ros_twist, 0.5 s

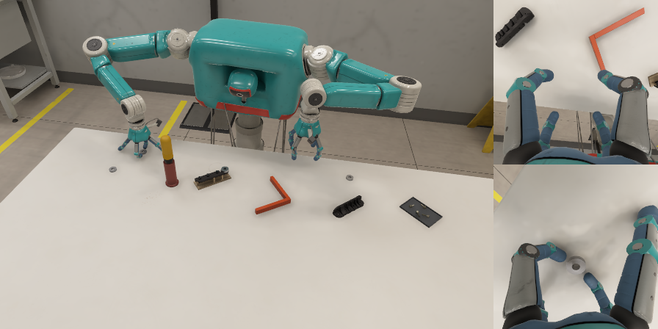R 329 -351 761, 0 0 -100, 98 17 0, 38, tips 0 -26 111, 96 0 109, 0 26 111, -93 0 111. L 340 280 926, -1 0 -100, 87 -50 0, 86, tips 0 50 123, 50 0 123, 0 -49 123, -50 0 123. Base. Camera 1302 339 1649, -74 -20 -64, -27 96 2

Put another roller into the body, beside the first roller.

right_twist: {linear: {x: 0.001, y: 0.000, z: 0.002}, angular: {x: 0.00, y: 0.00, z: 0.00}}
right_gripper: {position: 0.022}
right_thumb: {thumb_x: 0.000, thumb_y: 0.010, thumb_z: 0.000}
right_index: {index_x: 0.000, index_y: 0.000, index_z: 0.000}
right_middle: {middle_x: 0.000, middle_y: -0.012, middle_z: 0.000}
right_ring: {ring_x: 0.000, ring_y: 0.000, ring_z: 0.000}
left_twist: {linear: {x: 0.000, y: 0.000, z: 0.000}, angular: {x: 0.00, y: 0.00, z: 0.00}}
left_gripper: {position: 0.086}
left_thumb: {thumb_x: 0.000, thumb_y: 0.000, thumb_z: 0.000}
left_index: {index_x: 0.000, index_y: 0.000, index_z: 0.000}
left_middle: {middle_x: 0.000, middle_y: 0.000, middle_z: 0.000}
left_ring: {ring_x: 0.000, ring_y: 0.000, ring_z: 0.000}
cmd_vel: {linear: {x: 0.000, y: 0.000}, angular: {z: 0.000}}
